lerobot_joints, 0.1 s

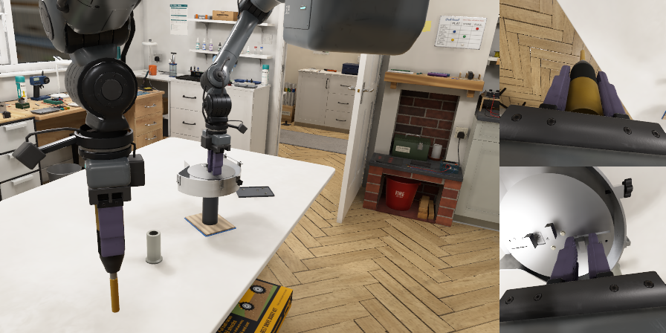R joints 44 81 -103 114 -34 -26 79, 212 -420 207, 1 0 -100, -50 87 -1, 19. L joints 98 55 -125 118 -63 -8 -15, 380 290 363, -1 0 -100, 27 -96 0, 36. Torso joints 688. Base. Camera 264 802 652, -12 -94 -33, -99 11 6
{"right_j1.pos": 43.9, "right_j2.pos": 81.4, "right_j3.pos": -103.1, "right_j4.pos": 113.6, "right_j5.pos": -34.0, "right_j6.pos": -26.1, "right_j7.pos": 79.1, "right_grip.pos": 20, "left_j1.pos": 97.8, "left_j2.pos": 54.8, "left_j3.pos": -124.7, "left_j4.pos": 118.1, "left_j5.pos": -63.0, "left_j6.pos": -8.2, "left_j7.pos": -14.6, "left_grip.pos": 38, "t1.pos": 688.3, "forward.pos": 0.0, "left.pos": 0.0, "turn_left.pos": 0.0}

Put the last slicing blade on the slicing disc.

{"right_j1.pos": 44.1, "right_j2.pos": 81.9, "right_j3.pos": -102.8, "right_j4.pos": 114.1, "right_j5.pos": -34.5, "right_j6.pos": -26.1, "right_j7.pos": 79.2, "right_grip.pos": 20, "left_j1.pos": 97.9, "left_j2.pos": 54.1, "left_j3.pos": -124.3, "left_j4.pos": 117.9, "left_j5.pos": -63.3, "left_j6.pos": -7.8, "left_j7.pos": -14.1, "left_grip.pos": 29, "t1.pos": 688.4, "forward.pos": 0.0, "left.pos": 0.0, "turn_left.pos": 0.0}
